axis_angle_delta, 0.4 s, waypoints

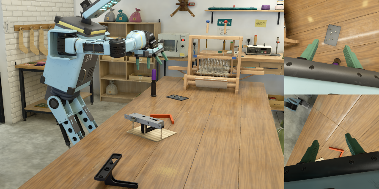R 459 28 284, 0 1 -100, 71 70 1, 70. L 540 350 283, 57 0 -82, -41 -86 -29, 67. Base. Camera 963 -2064 637, -23 94 -24, 97 24 1

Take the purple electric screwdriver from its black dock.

right position: 0.0 0.1 0.0
left position: 0.0 0.1 0.0; rotation: -0.69 0.12 -0.72 0.2
base: 0.0 7.1 0.0
